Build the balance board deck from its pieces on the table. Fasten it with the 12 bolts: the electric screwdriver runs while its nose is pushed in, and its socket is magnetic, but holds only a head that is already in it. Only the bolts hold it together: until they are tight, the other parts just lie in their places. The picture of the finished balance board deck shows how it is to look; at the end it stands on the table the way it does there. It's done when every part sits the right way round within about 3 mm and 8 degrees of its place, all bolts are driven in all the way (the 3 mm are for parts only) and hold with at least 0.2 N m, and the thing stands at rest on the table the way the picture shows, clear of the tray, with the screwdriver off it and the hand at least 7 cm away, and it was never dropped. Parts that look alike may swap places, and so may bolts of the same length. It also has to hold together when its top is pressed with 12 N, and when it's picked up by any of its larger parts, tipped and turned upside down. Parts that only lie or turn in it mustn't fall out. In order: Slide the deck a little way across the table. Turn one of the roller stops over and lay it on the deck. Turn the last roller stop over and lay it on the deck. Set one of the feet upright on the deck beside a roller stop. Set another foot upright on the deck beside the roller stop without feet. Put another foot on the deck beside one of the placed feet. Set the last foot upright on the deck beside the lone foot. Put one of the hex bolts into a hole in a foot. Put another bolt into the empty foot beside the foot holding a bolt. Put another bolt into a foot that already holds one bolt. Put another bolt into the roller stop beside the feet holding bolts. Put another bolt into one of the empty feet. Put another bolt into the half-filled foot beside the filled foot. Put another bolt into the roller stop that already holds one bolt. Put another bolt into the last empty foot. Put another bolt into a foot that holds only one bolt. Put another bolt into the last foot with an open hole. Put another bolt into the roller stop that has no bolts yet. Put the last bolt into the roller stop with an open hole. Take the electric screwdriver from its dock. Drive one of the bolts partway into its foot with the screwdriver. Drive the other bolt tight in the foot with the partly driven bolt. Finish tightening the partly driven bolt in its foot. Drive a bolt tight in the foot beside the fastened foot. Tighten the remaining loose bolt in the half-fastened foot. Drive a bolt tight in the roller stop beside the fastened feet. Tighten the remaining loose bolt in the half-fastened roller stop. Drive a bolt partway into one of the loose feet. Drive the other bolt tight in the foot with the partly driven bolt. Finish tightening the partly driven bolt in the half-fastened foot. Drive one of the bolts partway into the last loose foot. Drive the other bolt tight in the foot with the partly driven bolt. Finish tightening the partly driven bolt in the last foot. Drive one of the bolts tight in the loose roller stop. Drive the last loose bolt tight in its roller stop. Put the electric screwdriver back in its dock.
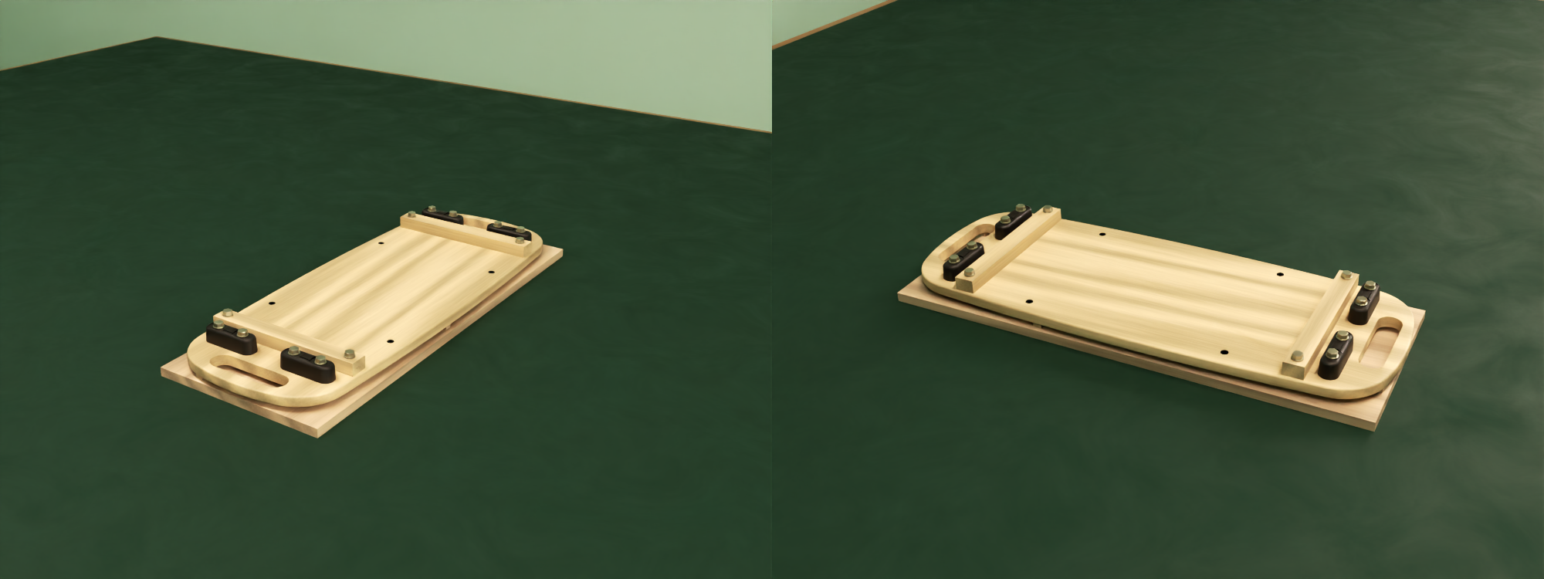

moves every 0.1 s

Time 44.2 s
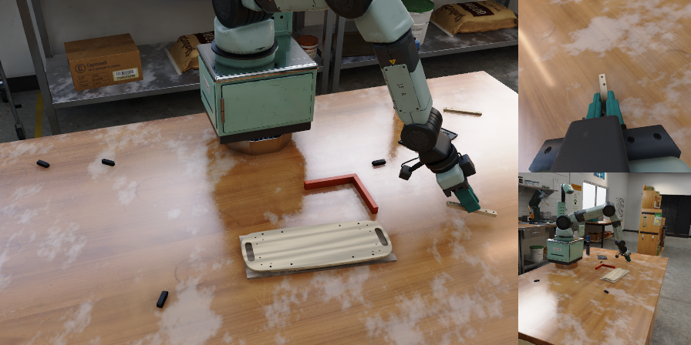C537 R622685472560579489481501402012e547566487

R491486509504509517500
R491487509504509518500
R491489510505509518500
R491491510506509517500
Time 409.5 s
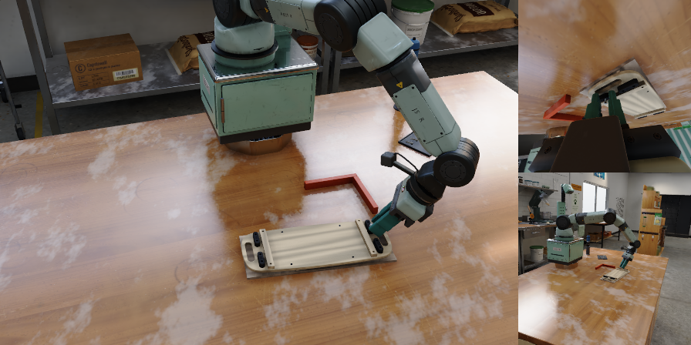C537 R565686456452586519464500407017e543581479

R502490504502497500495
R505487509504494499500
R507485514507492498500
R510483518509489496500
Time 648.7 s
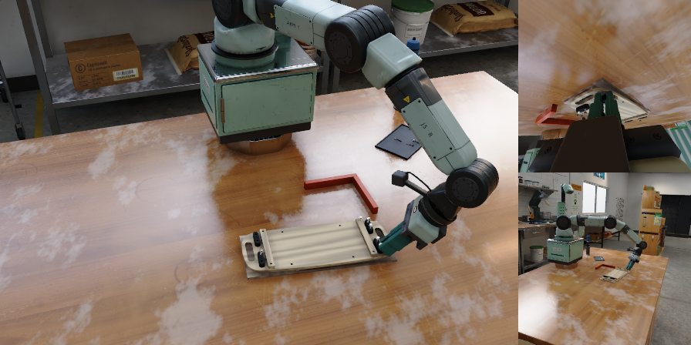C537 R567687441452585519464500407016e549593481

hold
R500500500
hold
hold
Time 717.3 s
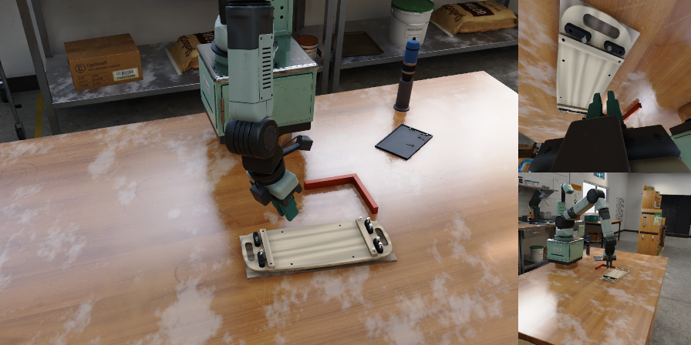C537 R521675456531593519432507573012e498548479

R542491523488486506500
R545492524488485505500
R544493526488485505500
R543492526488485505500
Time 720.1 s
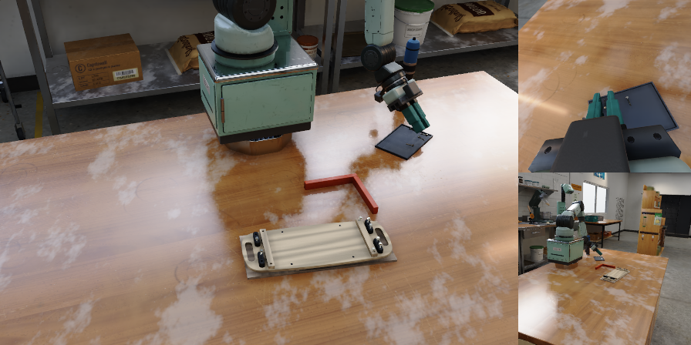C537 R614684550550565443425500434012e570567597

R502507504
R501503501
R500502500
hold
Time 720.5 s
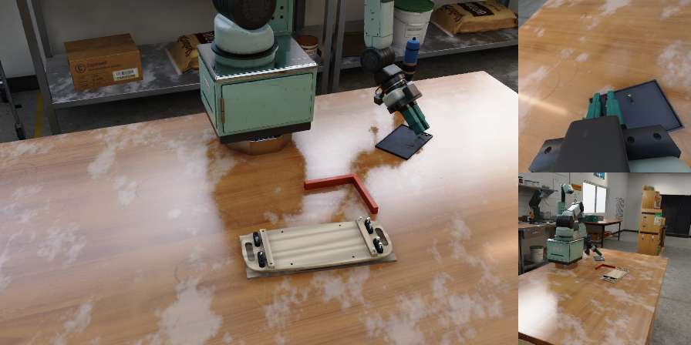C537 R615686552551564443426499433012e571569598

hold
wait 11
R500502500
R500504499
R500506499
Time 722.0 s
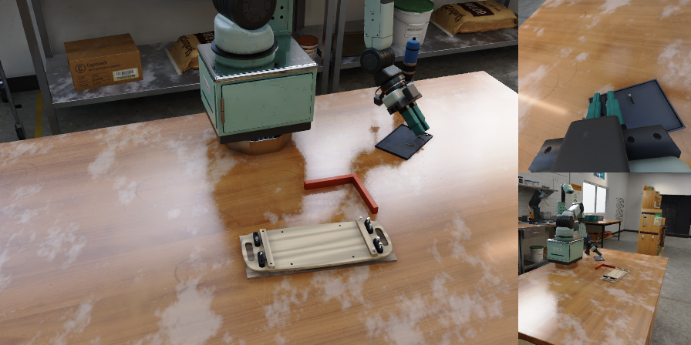C537 R615687551551565443426499433012e571570598

R500506499501500499500
R500505500
R500504500
hold
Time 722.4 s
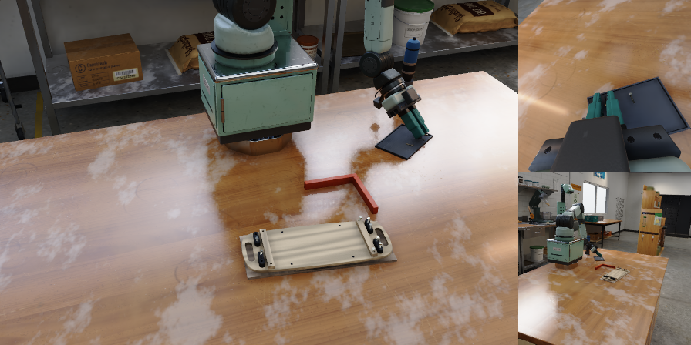C537 R615689551551565443426500433012e572572598

hold
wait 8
R500500500500500500496
hold
hold
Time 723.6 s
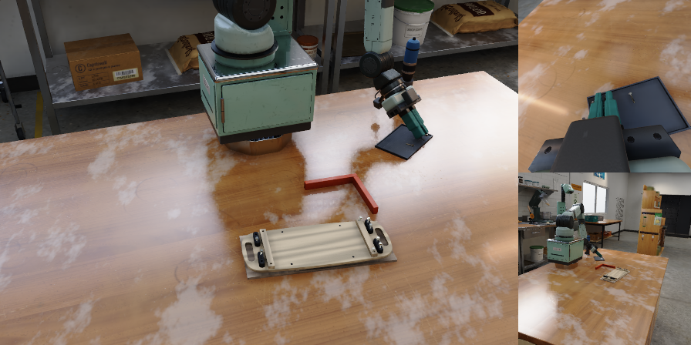C537 R615690551551565443426500433007e572572598

R500500500500500500497
hold
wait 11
R500498500
R500496500
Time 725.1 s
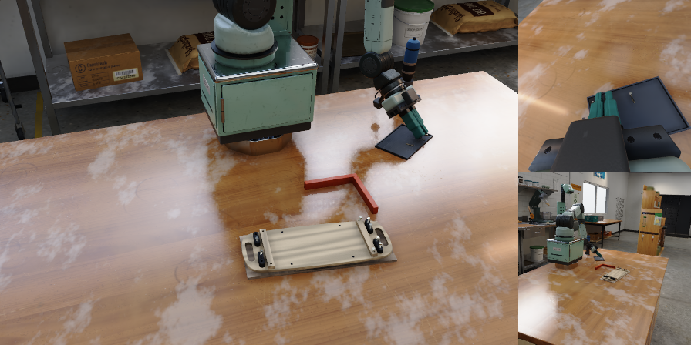C537 R615689551551565443426500433006e572572598

R498493498500501500500
R495490495502502501500
R489485488504504502500
R484482481506506502500
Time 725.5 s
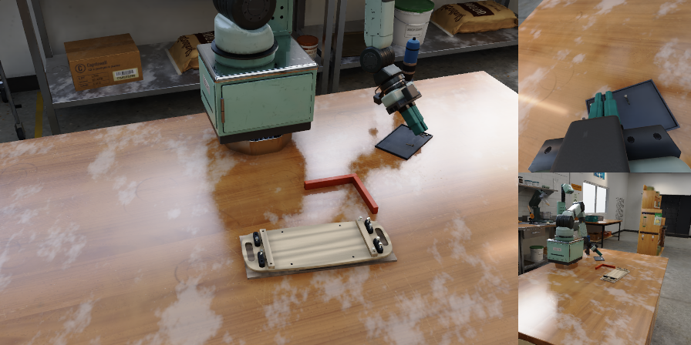C537 R613686550550566444424501435006e571567595

R478483475509508503500
R474485470511510504500
R470486466512511504500
R468487462513512504500
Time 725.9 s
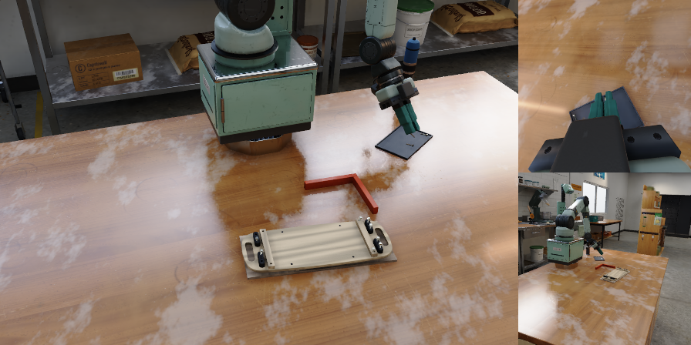C537 R602679537538576448416506446006e571554580

R467488460513512504500
R466490461513512503500
R464492461514513503500
R465493462514513502500
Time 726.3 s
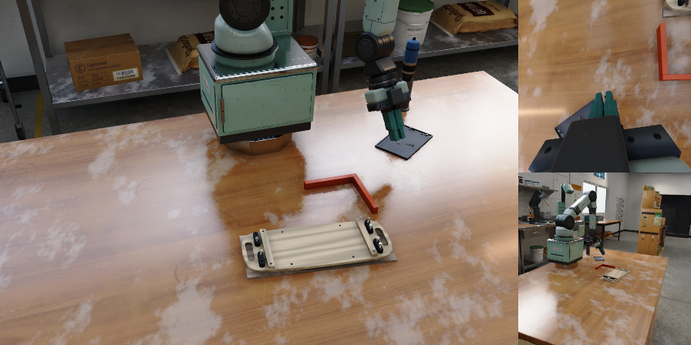C537 R590675523528586457408510461006e568543555

R465493462514513502500
R466493464513512502500
R464494462513513501500
R464495464513512501500
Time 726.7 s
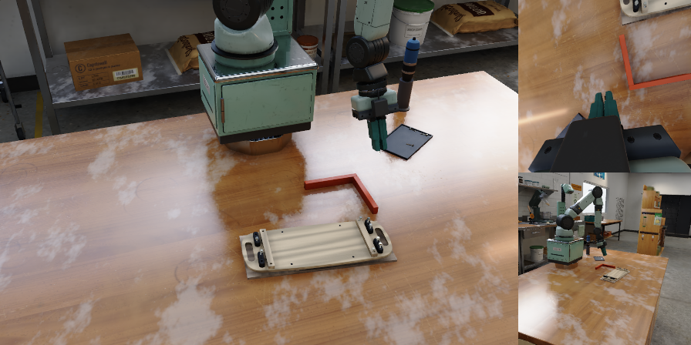C537 R573672506518594472402514483006e556535529

R464496464514512500500
R465496463513513500500
R465496461513514500500
R467496462513513499500
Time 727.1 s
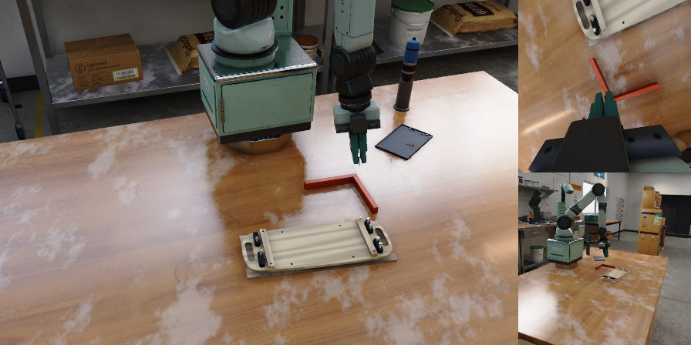C537 R559670492515598487401515504006e537532508

R466498461513512499500
R465500461513513498500
R467501463513513498500
R467501464512513498500
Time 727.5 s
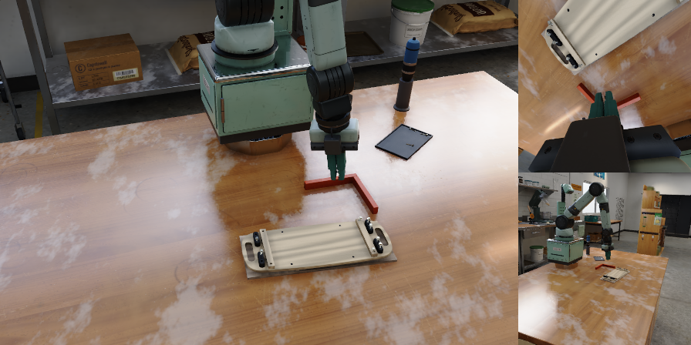C537 R545670476516599503404515525006e515535493

R467502465512513498500
R464504463512514498500
R464506462512514497500
R465506463511513497500
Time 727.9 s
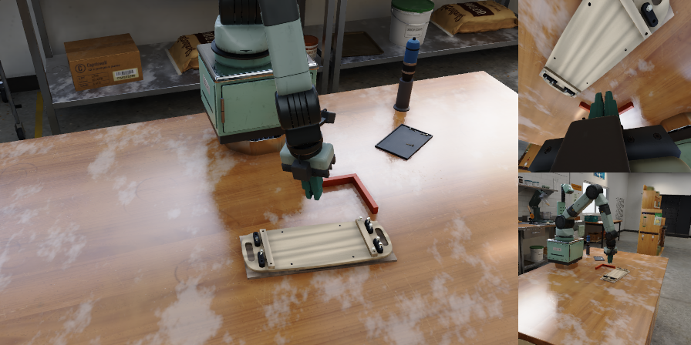C537 R531671461521596516412512545006e500541484

R465507462511513497500
R467507463511513498500
R466508464511514498500
R466509465511514497500
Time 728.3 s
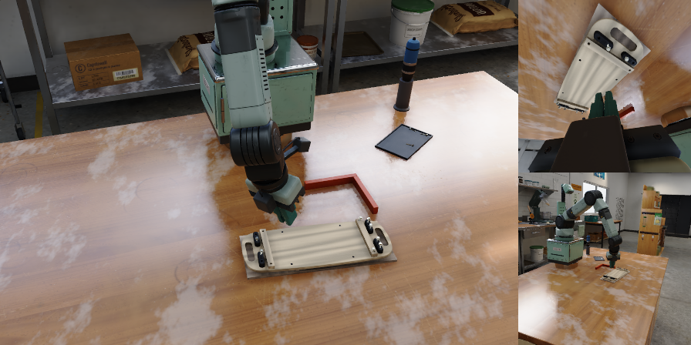C537 R518673448528593525421507560006e489552476

R468512467510513497500
R472514471508511497500
R479514477506509498500
R486513482505507499500
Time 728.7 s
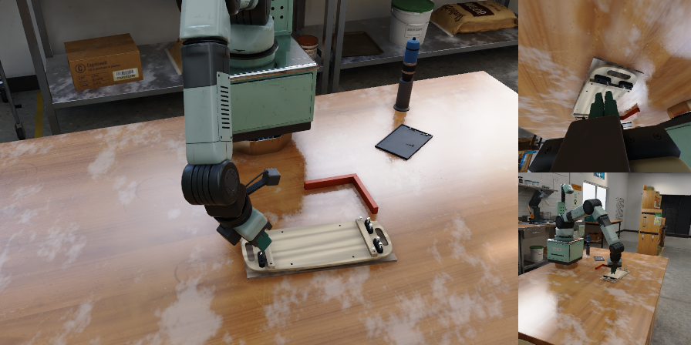C537 R504679434537587532433501575006e482567470

R493511488503505499500
R497508494
R499505497500501500500
R501502499
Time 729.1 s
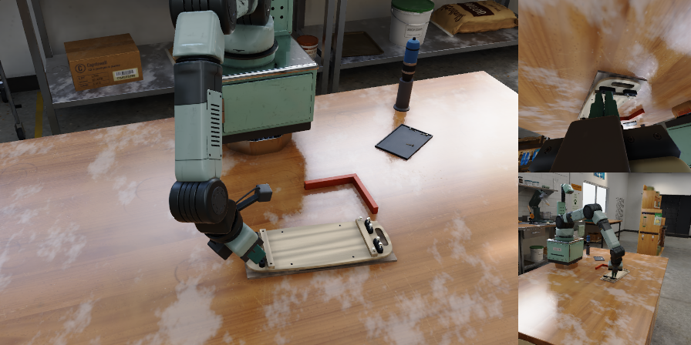C537 R502682431540586533437499578006e480573468

hold
hold
R500500500
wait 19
R500503500
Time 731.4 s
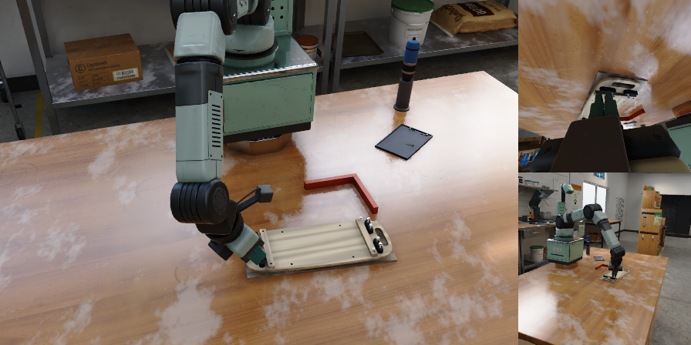C537 R503683431539586533437499578006e480573468

R501505499
R501505499
hold
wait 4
R499500500
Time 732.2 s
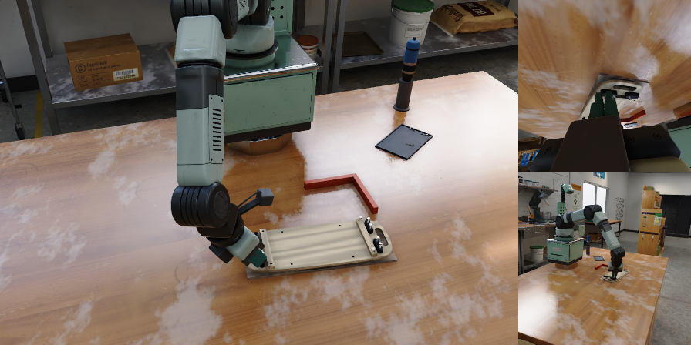C537 R503684431539586533437499578006e481574468

hold
R499499500
hold
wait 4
R500501500
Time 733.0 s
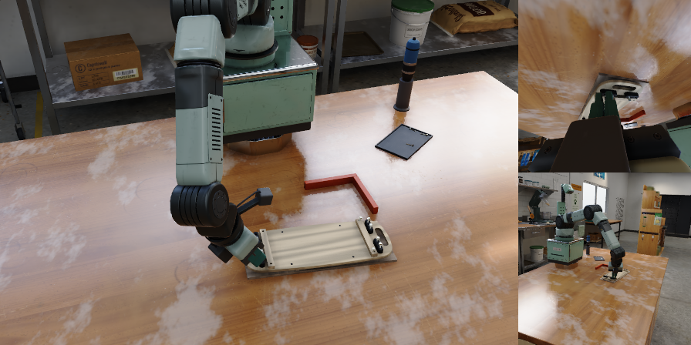C537 R503684431539586533437499578006e480574468

hold
R500502500
R500502500
R500502501
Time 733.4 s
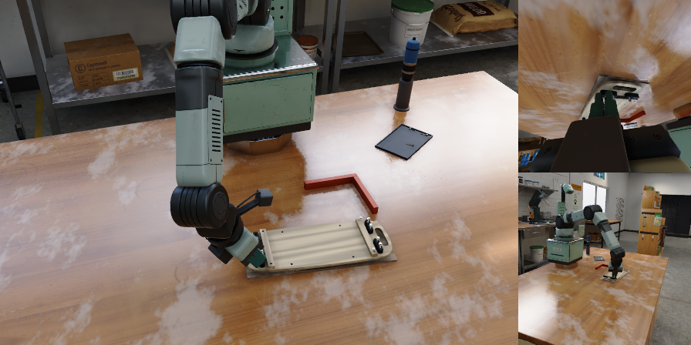C537 R503685431539586533437499578006e480575468

R500502500
R500502500
R500502500
R500502500
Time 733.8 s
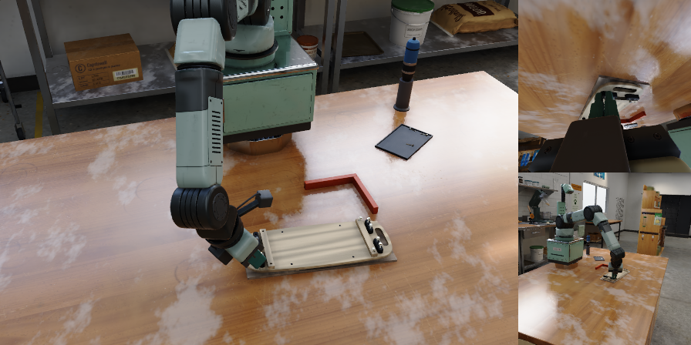C537 R503685431539586533437499578006e480575468

R500502500
R500502500
R500502500
R500502500
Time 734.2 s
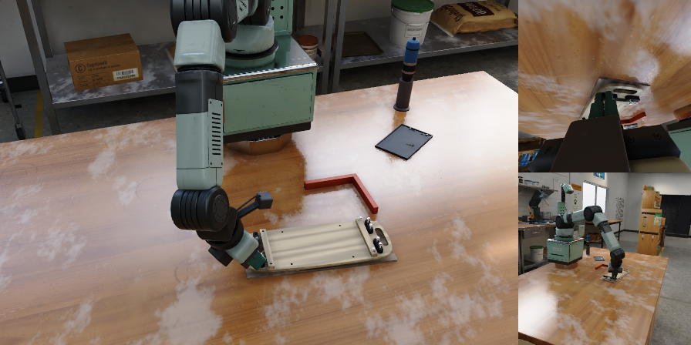C537 R503686431539586533437499578006e480576467

R500502500
R500502500
hold
R500502500
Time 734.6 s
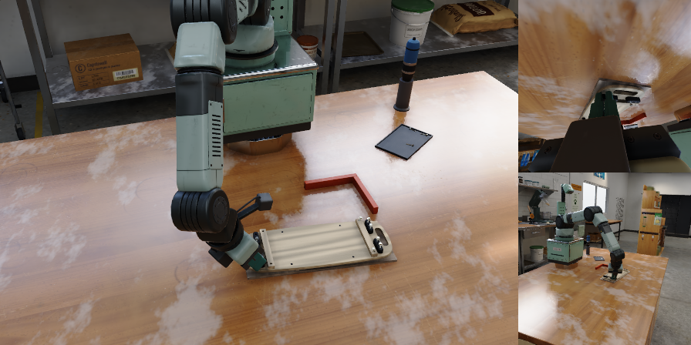C537 R503687431539586533437499578006e480576467

hold
R500502500
R500502500
hold
hold
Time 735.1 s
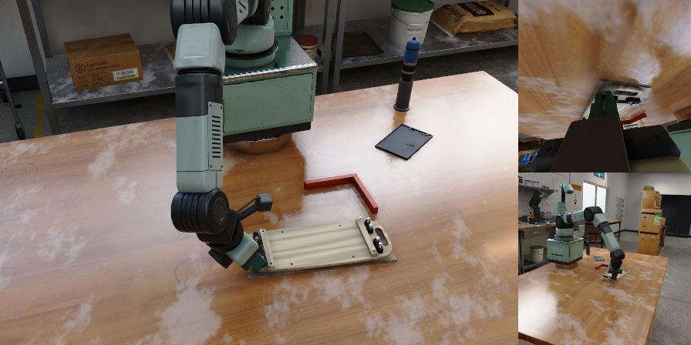C537 R503687431540586533437499578006e480577467

R500502500500500500500
hold
hold
hold
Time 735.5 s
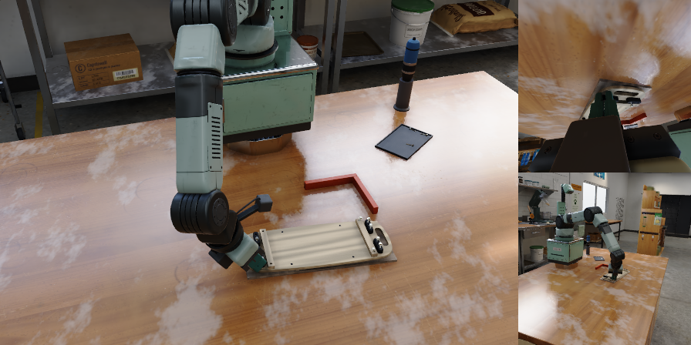C537 R503687431540585533437499578006e480577467

hold
Re507500499
hold
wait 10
R499501500
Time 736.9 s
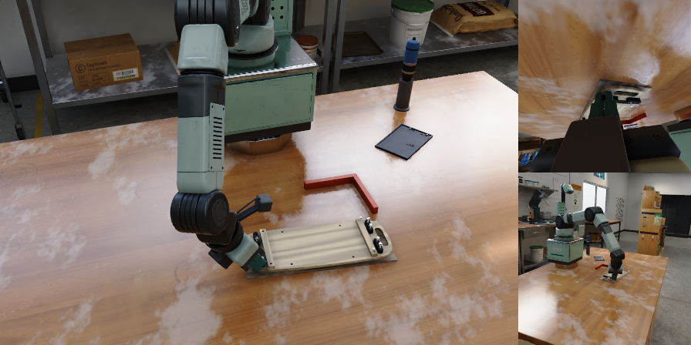C537 R503687431540585533437499578006e482577467

R498502500
hold
hold
hold
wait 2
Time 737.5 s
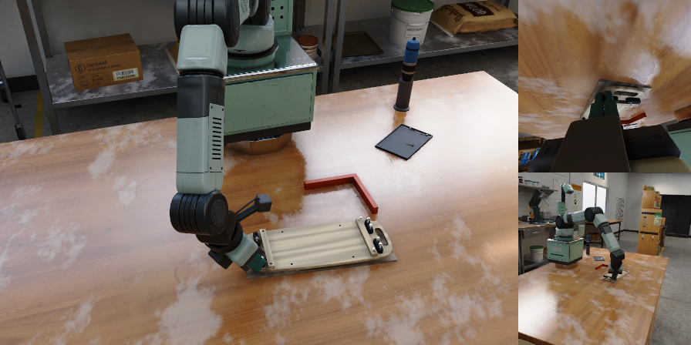C537 R503688431540585534437499578006e482577467

hold
R499501500
R499500500500500501511
hold
R500500500
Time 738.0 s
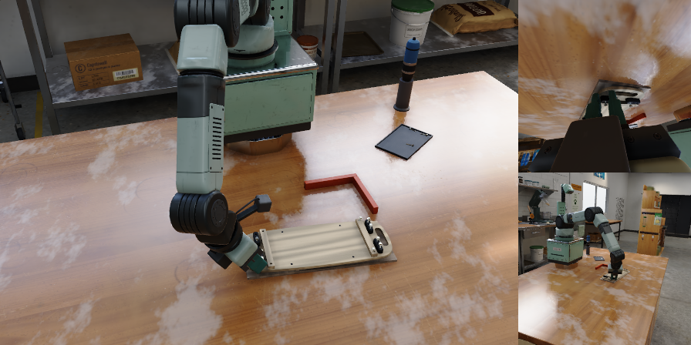C537 R502688431540585534437499578017e482577467

hold
hold
hold
hold
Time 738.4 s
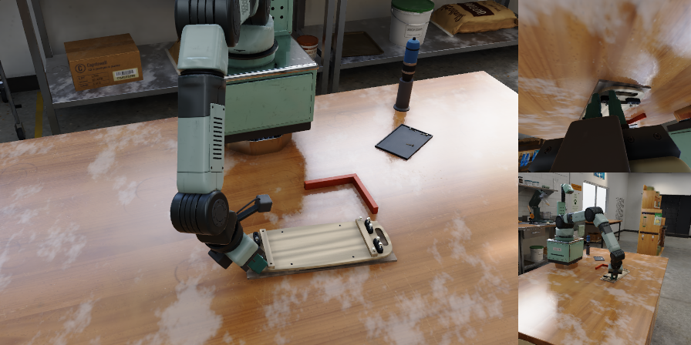C537 R502688431539586534437499578017e482577467

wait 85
R500499500
R500497500
R501494501499499500500
R504490503498498500500
